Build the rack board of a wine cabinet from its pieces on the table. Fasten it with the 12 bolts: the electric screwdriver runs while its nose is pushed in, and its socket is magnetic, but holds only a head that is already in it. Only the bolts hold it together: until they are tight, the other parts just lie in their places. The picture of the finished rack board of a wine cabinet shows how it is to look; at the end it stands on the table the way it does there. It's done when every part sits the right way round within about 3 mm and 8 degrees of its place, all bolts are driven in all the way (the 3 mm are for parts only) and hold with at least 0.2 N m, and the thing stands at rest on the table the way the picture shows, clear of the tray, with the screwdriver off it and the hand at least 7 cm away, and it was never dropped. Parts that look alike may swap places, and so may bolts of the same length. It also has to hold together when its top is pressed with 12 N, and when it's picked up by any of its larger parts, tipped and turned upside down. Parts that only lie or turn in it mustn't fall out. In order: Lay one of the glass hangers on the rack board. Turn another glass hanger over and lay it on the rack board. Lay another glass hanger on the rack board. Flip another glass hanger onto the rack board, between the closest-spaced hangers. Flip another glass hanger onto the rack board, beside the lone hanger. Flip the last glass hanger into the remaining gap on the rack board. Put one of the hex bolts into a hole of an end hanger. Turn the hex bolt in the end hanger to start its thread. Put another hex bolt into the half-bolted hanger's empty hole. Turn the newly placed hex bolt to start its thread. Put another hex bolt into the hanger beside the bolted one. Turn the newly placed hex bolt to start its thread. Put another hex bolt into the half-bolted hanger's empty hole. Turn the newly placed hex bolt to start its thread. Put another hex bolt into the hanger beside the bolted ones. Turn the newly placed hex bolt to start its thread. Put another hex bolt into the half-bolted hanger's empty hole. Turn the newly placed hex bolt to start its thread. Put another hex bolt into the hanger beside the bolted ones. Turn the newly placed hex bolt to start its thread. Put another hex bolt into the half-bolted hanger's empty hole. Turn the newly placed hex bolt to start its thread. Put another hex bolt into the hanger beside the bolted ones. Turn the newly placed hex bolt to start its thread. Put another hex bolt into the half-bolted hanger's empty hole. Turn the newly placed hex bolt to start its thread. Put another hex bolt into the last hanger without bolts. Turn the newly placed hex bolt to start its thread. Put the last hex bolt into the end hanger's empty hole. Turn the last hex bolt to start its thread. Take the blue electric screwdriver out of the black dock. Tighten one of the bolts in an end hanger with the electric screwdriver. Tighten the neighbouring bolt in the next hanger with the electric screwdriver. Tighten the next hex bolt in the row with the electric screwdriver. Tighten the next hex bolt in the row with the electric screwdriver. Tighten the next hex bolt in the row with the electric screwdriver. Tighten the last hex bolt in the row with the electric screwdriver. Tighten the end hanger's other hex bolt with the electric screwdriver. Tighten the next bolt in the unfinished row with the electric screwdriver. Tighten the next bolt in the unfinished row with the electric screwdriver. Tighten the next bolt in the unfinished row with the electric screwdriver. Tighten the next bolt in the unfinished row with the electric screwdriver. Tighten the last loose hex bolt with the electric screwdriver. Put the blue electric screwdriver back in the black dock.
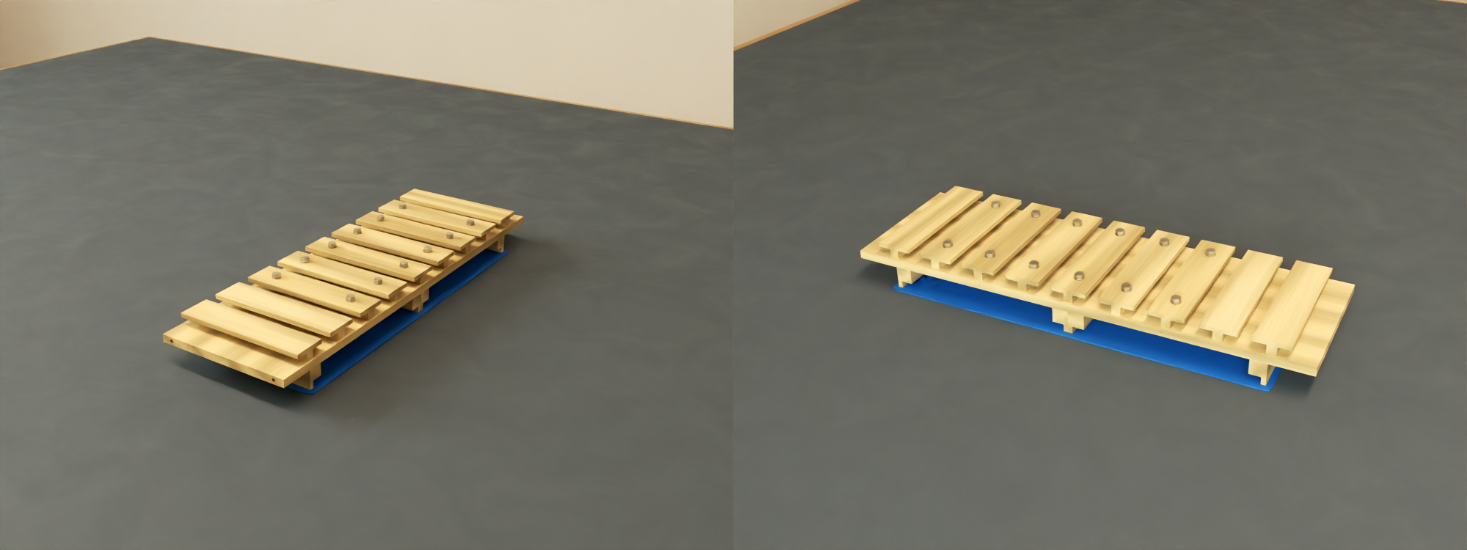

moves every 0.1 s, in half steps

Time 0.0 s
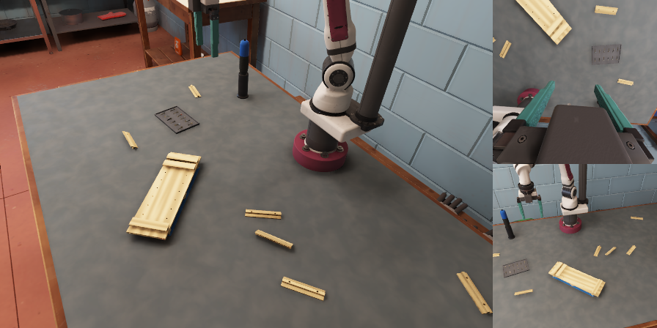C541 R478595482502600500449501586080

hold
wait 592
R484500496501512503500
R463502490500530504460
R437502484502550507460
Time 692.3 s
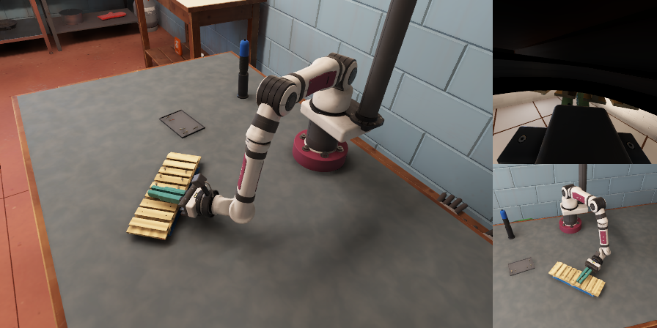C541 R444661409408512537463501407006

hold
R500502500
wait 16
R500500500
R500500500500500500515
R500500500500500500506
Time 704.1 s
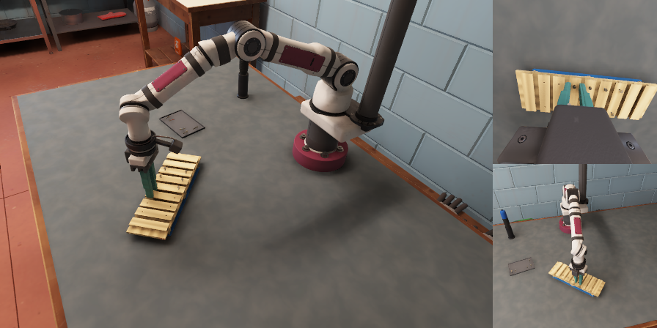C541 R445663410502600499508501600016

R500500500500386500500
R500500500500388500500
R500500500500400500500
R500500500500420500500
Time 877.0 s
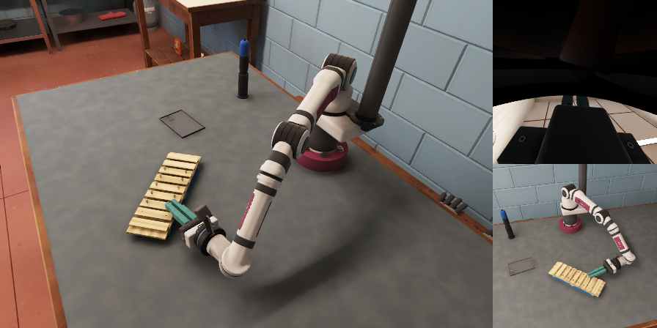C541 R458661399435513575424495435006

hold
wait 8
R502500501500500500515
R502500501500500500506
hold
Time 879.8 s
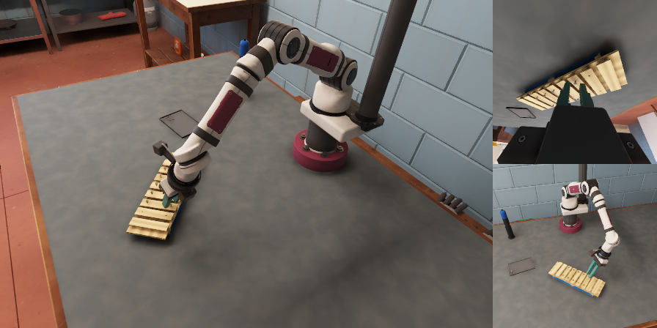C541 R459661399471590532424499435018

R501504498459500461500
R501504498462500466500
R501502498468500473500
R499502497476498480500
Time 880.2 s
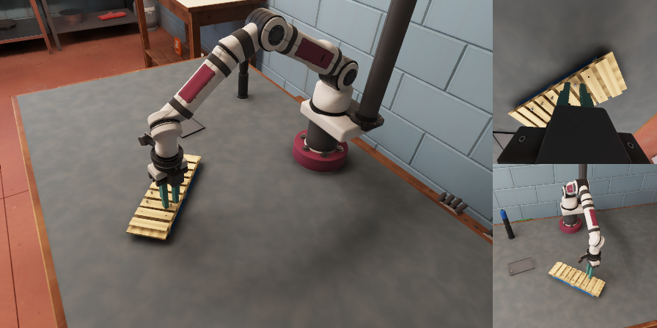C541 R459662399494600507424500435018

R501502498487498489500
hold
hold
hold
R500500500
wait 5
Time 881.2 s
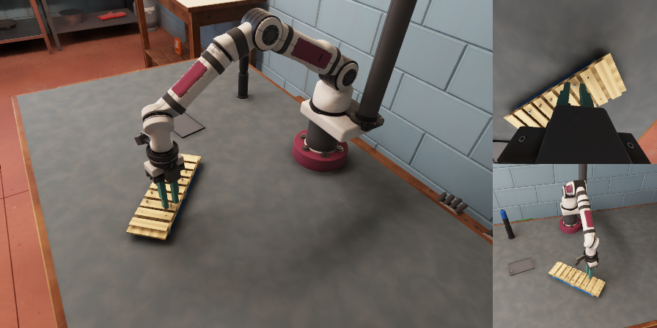C541 R459662399499600502425500434018

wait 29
R500502500
R498504499500500500482
R499504497
hold
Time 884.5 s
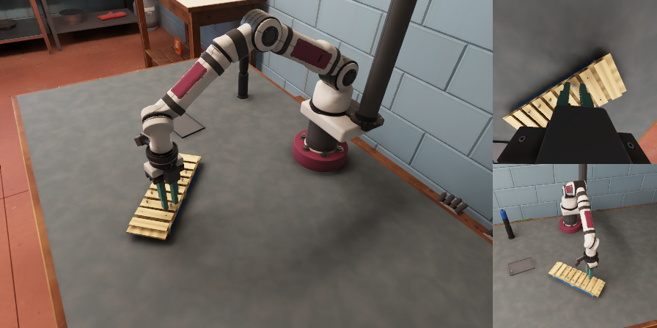C541 R459662398499600502425500434018

hold
hold
hold
hold
hold
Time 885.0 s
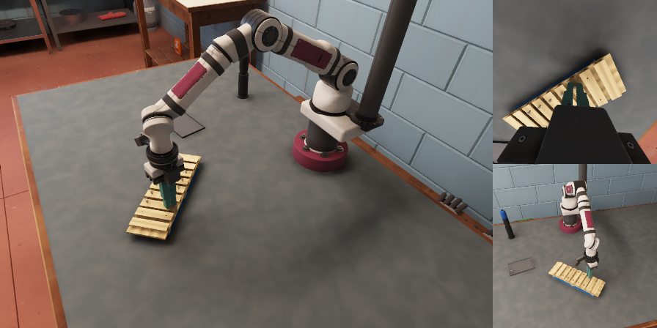C541 R459662398499600502425500434006

hold
R499502502
R499504502501504498500
R499504502501526498500
R499504502502554501500
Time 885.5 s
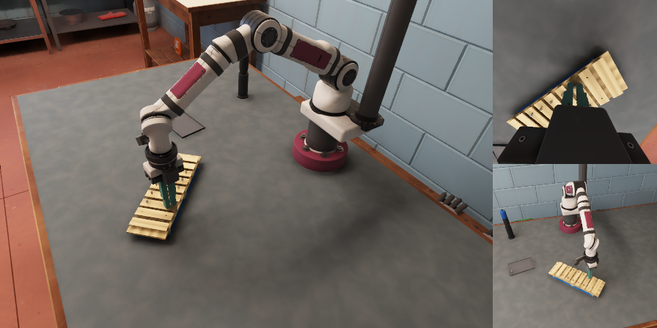C541 R459662398500600501417501444006

R499504502502584501500
R499506502500604500500
R499506502500614500500
R499506502502616501500
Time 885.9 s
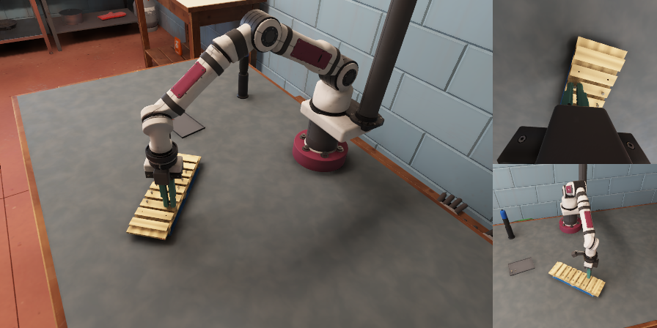C541 R458662399501600501401501512006

R500506500503618499500
R500506500500620500500
R500506500500618500500
R500506500500618500500
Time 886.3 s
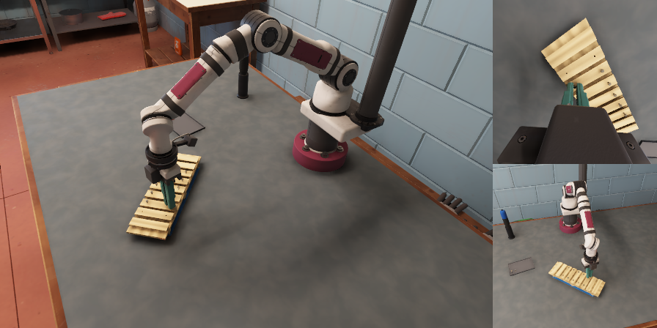C541 R458662399501600501442500581006

R500506500500618500500
R500506500497618501500
R500506500497618501500
R500506500500618500500
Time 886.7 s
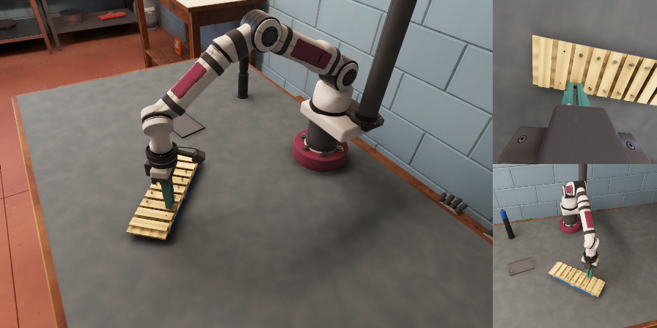C541 R459663399501600499521501598006

R500506500500620500500
R500506500500616500500
R500506500498602499500
R500506500500582500515
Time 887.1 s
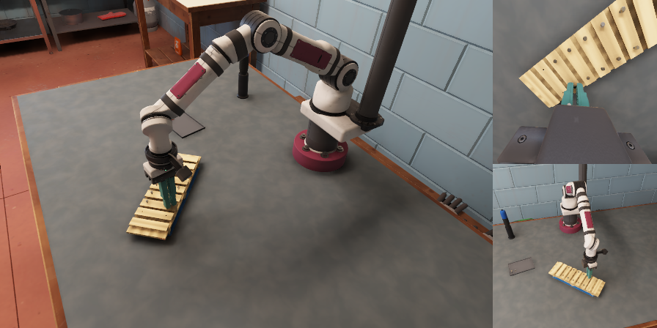C541 R459663400500600499582500557006

R500506500499550502510
R498504499499518502500
R498498499500482500500
R500498500500454500500
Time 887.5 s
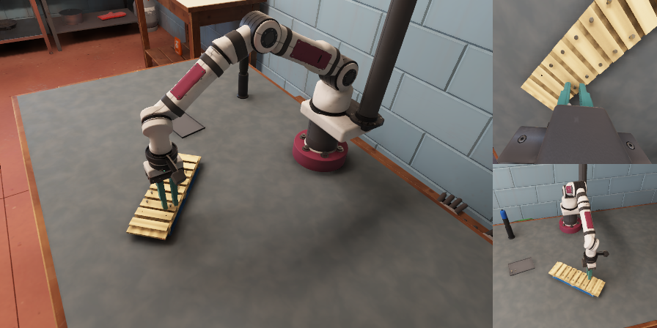C541 R459663399500600499585501552016

R500500500500428500500
R500500500500410500500
R500500500500402500500
R500500500500400500500
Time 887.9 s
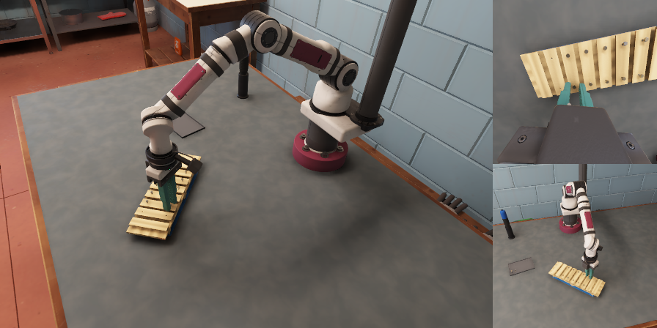C541 R459663400501600499538501592016

R500500500500400500500
R500500500500400500500
R500498500500400500500
R500500500500402500500
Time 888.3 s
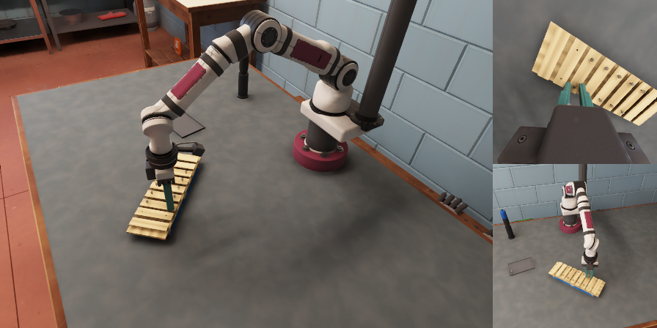C541 R458663399501600500468501595016

R500500500500414500500
R500500500500432500500
R498498499502460501500
R498498499502484501484
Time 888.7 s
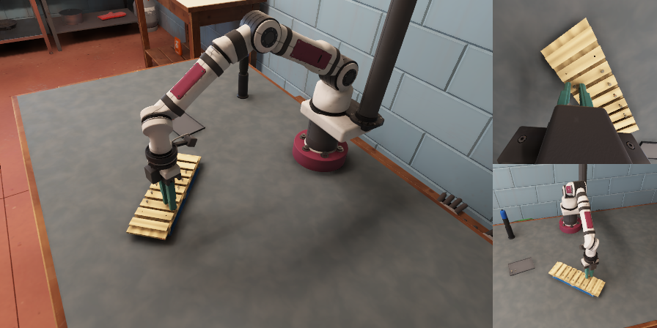C541 R458663399501600501433500574016

R500498500
hold
hold
hold
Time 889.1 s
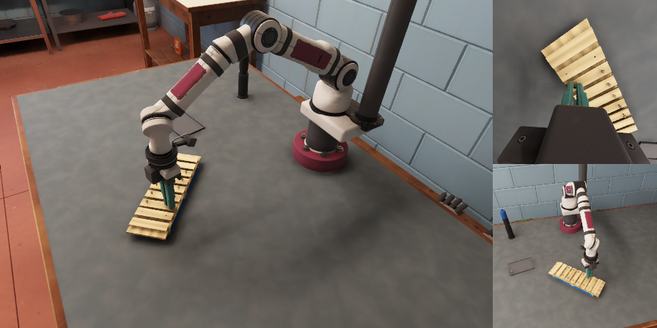C541 R458663399501600501433500574006

R500500500
R500502500500502500500
R500502500500524500500
R500502500500554500500
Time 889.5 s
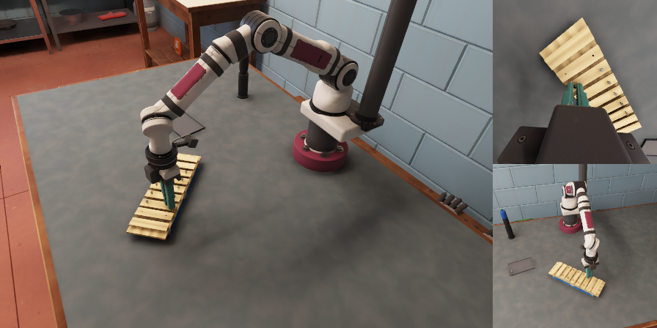C541 R458663399501600501442500581006

R502502501500584500500
R502502501498604499500
R502502501498614499500
R502502501498616499500
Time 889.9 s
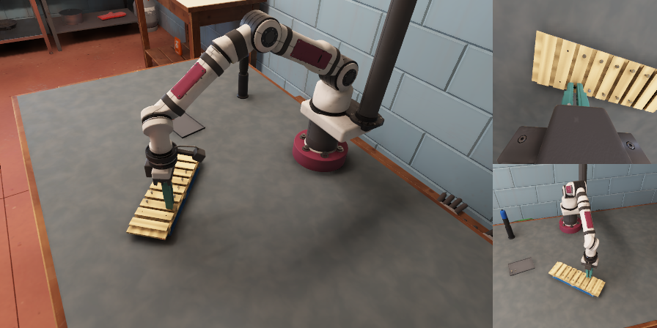C541 R459663400501600499511501599006

R500502500500616500500
R500502500500616500500
R500502500498616499500
R500502500498616499500
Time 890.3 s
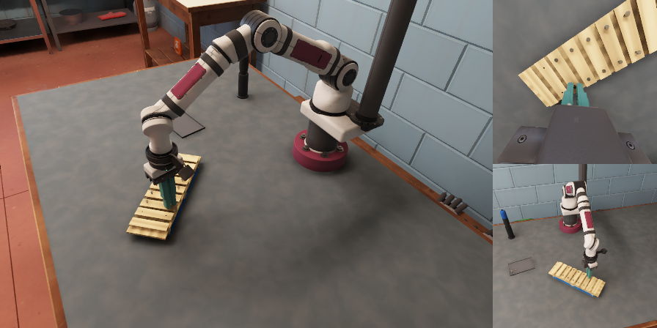C541 R459663400500600498580501560006

R500502500500618500500
R498502499500618500500
R498502499499616502500
R498502499499618502500
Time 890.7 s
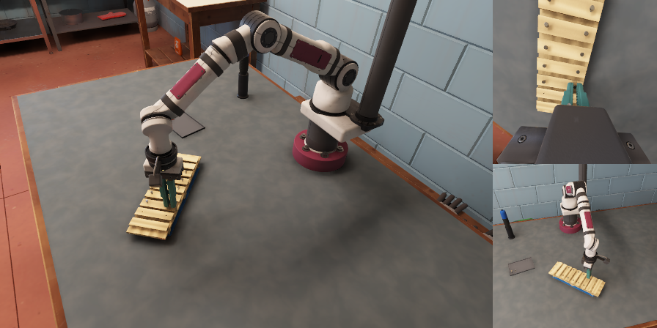C541 R459663399499600499598501480006

R498502499499616502500
R498502499500614500500
R498504499500600500500
R498504499499580502515
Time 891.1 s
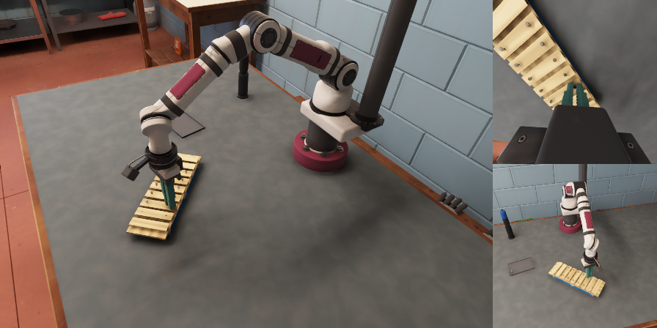C541 R460663399499600500558500419006

R498502499501548503510
hold
R498498499
hold
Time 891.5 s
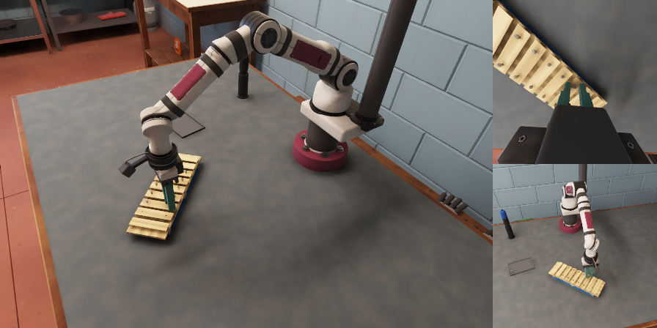C541 R459663399498600501546501411016

hold
hold
hold
hold
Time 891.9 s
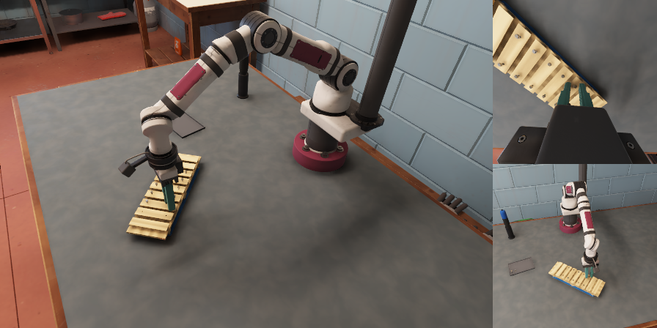C541 R459663399498600501546501411016

hold
hold
hold
hold
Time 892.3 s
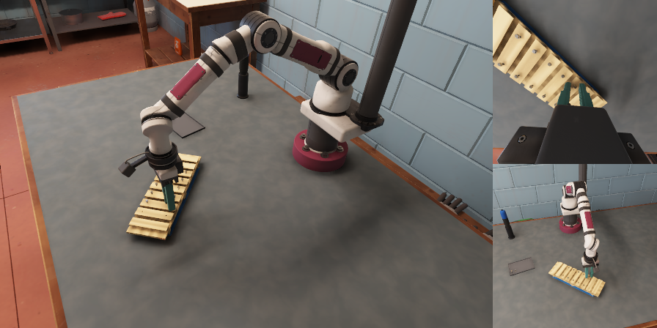C541 R459663399498600501546501411016

hold
hold
hold
hold
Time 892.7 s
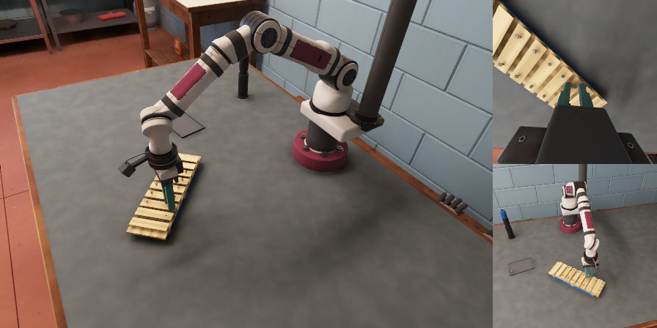C541 R459663399498600501546501411016

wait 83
R500498500
R500490500
R500480504
R499474515
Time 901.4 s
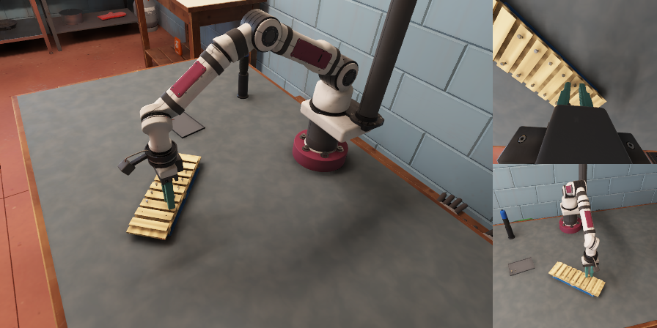C541 R459661399498600500546501411016

R495472530
R490478554
R487484579500498500494
R486490593
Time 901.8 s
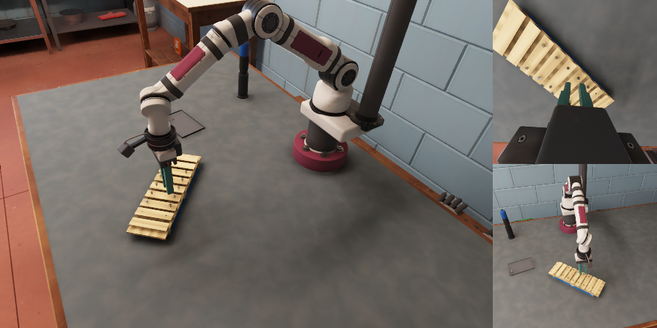C541 R457656409498600500547501412016

R483492601500496500500
R483496605
R482498607503496499500
R482500607503496499500
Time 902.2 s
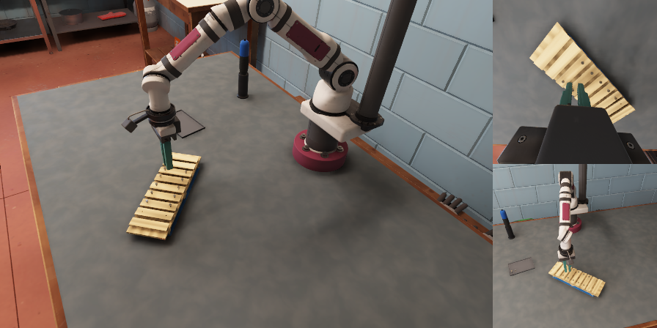C541 R454655430498600499549500413010

R482502607
R482502609502496501500
R481500611
R480498608503496499500
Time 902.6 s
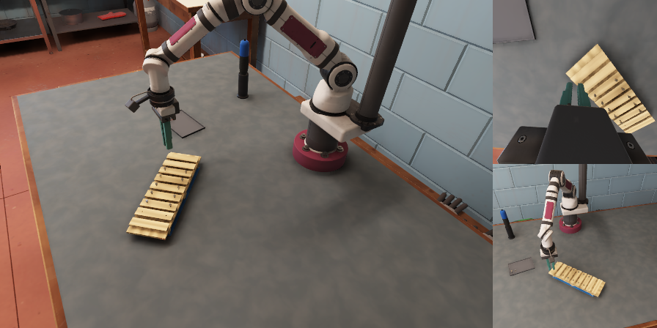C541 R450655452498600499551500414010

R481496604
R483500605502496501500
R482502607
R482506609502496501500
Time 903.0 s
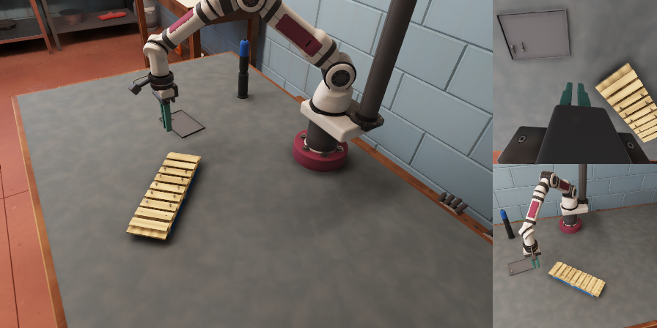C541 R446655474498600499553500415010

R484510609
R482518607502496501500
R481524604
R483528588502498501500
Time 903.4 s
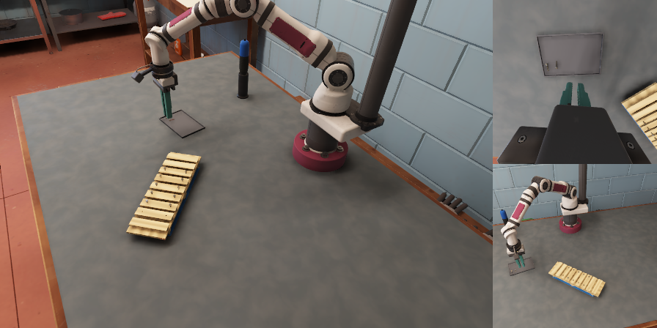C541 R443658496499600499555500416010

R487530568502498501500
R490532543
R494532526
R496530511
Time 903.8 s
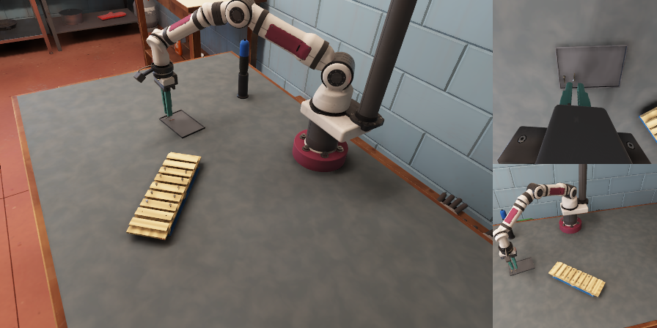C541 R441664506499600499555500417010

R499524504
hold
hold
R498500499
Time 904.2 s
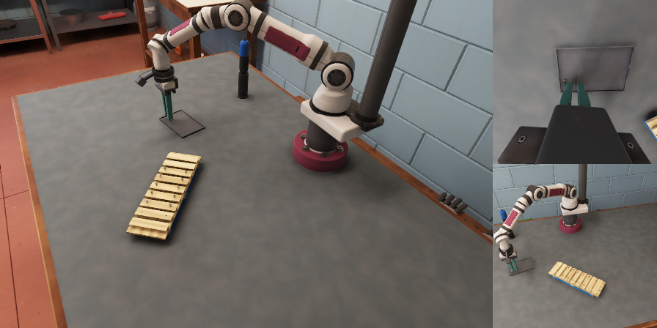C541 R441667506498600500556501417010

hold
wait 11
R500502500
R500506500
R499512497
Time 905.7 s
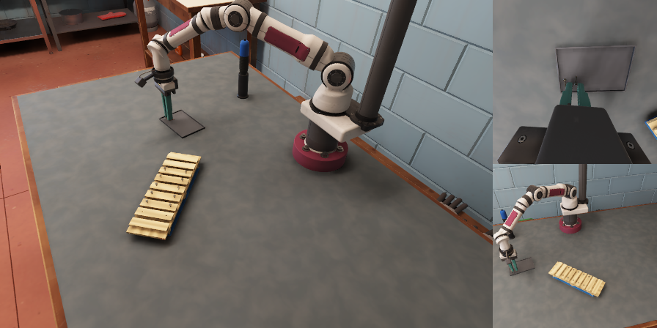C541 R441668506498600500556501417010

R499514497
R499514497
R500510500
R500506500
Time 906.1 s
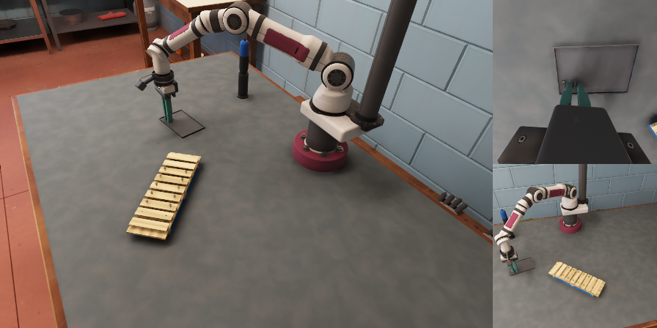C541 R441671506498600500556501417010

R500504500
R498504499
hold
hold
R500502500
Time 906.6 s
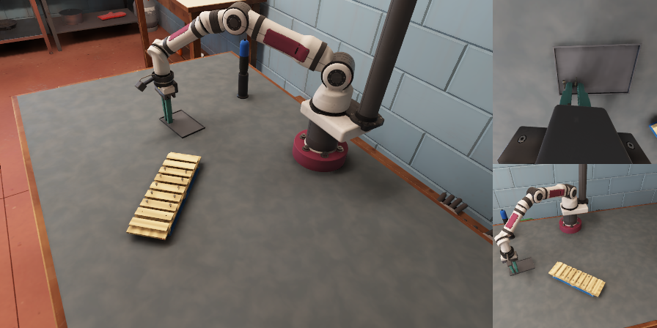C541 R441671506498600500556501417010

R500502500500500500490
hold
hold
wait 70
R500496500
